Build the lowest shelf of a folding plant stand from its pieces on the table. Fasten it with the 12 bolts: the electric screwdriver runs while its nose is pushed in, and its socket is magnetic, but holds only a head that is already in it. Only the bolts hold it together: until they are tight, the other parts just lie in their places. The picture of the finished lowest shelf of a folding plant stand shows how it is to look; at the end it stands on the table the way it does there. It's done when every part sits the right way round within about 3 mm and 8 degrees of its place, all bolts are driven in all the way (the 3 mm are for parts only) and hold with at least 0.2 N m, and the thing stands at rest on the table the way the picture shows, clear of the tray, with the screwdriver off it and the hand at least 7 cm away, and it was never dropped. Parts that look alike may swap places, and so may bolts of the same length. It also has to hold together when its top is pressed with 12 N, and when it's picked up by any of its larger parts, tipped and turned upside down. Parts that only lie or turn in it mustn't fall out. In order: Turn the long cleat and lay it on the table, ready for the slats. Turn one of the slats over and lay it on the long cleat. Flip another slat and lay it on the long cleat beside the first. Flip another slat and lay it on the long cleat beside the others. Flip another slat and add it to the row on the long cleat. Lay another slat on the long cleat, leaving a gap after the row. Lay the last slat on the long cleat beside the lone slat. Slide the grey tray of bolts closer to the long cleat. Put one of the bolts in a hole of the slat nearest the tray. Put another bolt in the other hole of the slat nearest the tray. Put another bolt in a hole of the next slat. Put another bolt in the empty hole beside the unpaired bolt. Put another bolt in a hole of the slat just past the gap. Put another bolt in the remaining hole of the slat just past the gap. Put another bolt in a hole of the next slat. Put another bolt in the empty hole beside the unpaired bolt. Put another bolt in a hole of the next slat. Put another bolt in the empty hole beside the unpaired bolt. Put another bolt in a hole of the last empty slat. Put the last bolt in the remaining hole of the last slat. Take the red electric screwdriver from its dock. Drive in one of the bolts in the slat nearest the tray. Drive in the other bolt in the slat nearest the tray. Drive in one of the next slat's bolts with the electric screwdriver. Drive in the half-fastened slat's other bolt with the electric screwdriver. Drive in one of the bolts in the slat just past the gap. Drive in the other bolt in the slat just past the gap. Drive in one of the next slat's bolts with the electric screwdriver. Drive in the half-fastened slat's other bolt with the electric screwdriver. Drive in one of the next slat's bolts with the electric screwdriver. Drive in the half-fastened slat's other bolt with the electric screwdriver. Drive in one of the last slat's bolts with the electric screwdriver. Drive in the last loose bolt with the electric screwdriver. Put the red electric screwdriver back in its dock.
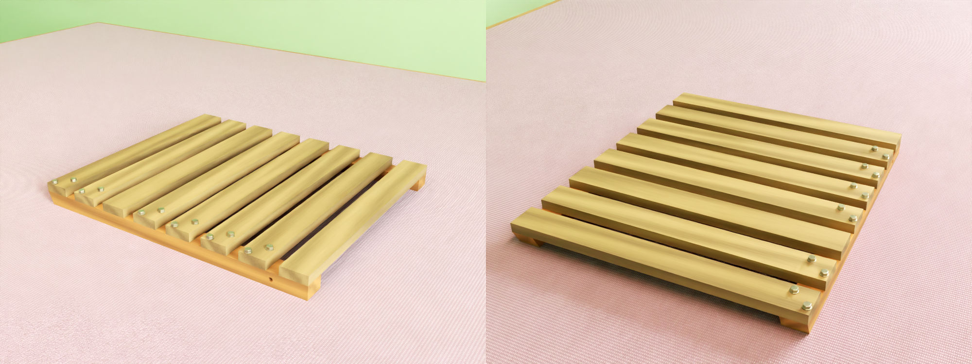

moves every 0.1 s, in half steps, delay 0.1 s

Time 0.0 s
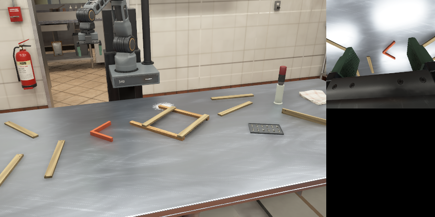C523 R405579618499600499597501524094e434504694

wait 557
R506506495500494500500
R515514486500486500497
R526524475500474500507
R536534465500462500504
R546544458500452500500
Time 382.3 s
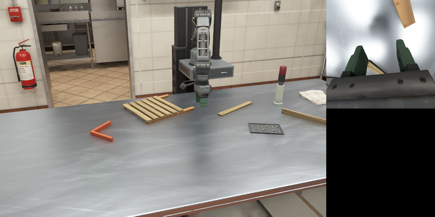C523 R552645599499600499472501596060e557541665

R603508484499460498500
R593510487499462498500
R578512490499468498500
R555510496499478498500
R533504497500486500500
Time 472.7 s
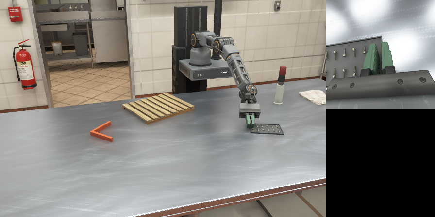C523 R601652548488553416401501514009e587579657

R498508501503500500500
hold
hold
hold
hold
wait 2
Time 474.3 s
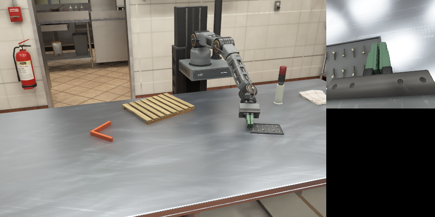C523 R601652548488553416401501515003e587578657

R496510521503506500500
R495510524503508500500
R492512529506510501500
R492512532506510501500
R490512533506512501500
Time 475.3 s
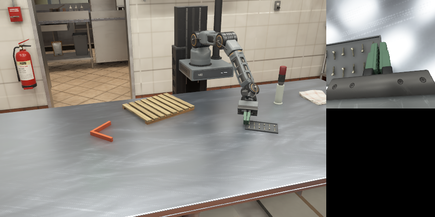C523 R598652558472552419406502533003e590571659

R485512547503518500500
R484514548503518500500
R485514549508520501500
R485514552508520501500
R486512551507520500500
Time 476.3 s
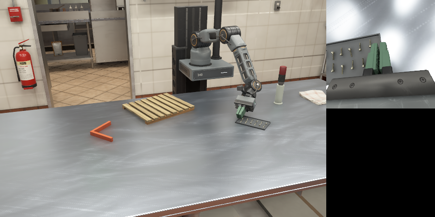C523 R594652577449553432421502561003e596564663

R490510536504516502500
R490510536506516501500
R490510533506514501500
R492510526504512499500
R493508523504510499500
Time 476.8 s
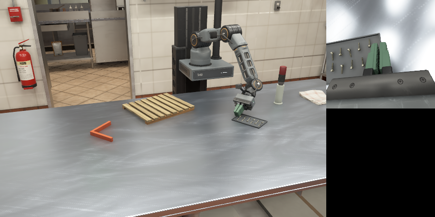C523 R592652583442553438428502569003e597562664

R494508525506510501500
R493508523504508502500
R495508519504506502500
R495508516506506501500
R495508514
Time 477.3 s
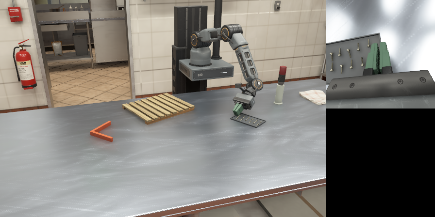C523 R592652586439553441432502573003e598561665

hold
hold
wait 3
R494508509503502500514
R494508509503502500507
hold
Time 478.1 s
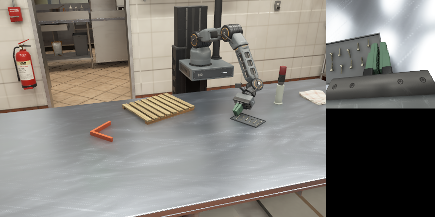C523 R592652586438553442432502573003e598561665

hold
hold
hold
hold
hold
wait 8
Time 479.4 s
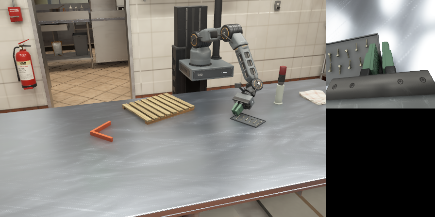C523 R591652587438553443433501574010e598561665

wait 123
R501498504
R501482504503500500505
R500466503506510495500
R498458501510524487513
R499466498514534482500
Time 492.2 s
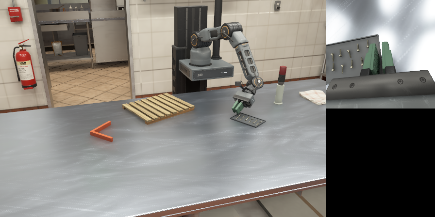C523 R591649587437555445435500576010e598558665

R499480498516542478521
R502492499515544473500
R504496499512544470512
R504498499510546470500
R504500499508546471508
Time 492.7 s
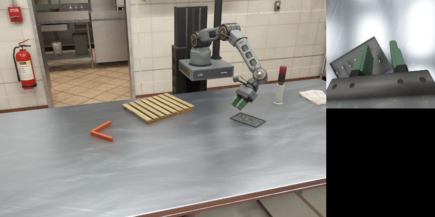C523 R592643587437574477467501594039e595560663

R506502498505544471500
R508502497502544470508
R506502495500546470500
R506504495497546470506
R506504495492544470500
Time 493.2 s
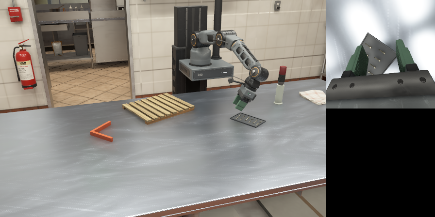C523 R593643586456590504509500600055e589570659

R507506492491544472503
R507506490491546472500
R507508490488546471500
R508506491485544474500
R507506490483542478500
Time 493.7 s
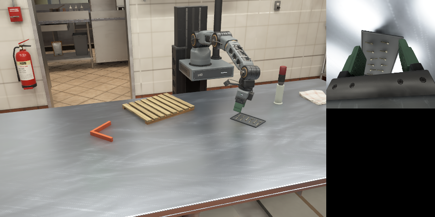C523 R595645584485599509550500587064e583569657

R506504491485534481500
R502504493489524486500
R500502497494512492500
hold
R502500499500500500500
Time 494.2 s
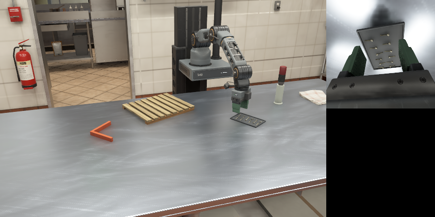C523 R597646582502600499571499570064e580562658

hold
hold
hold
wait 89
R508506491497502500500
R519516483493502498500
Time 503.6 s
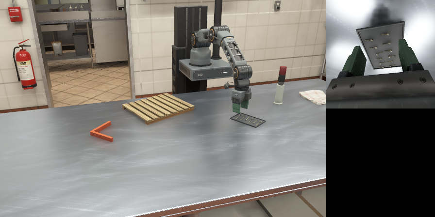C523 R597646582502600499571499570064e580562658

R531528474491502494500
R535532470490502493500
R527530477492502493500
R516522485495500496500
R508518491
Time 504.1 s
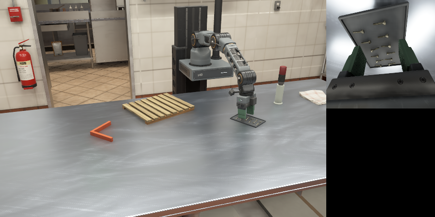C523 R604653576506600492573501568064e582573656

R505516494
R502510496
R500502500500500500517
R500500500
hold
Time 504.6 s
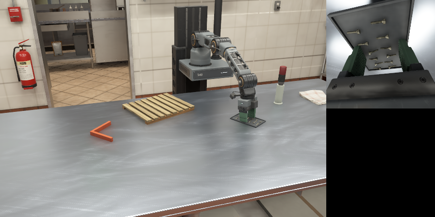C523 R605656575506599492573501569064e583578656

hold
hold
hold
hold
hold
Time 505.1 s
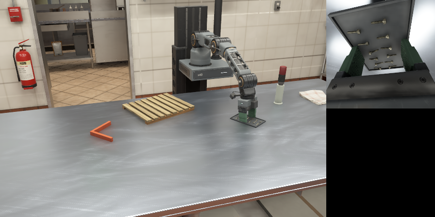C523 R605656574506599491573501569073e583579656

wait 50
R501502502
R501506504500502500500
R498506507501502502500
R496508511502504503500
R494508515505506504500
R492508519506506505500
R490508523509506508500
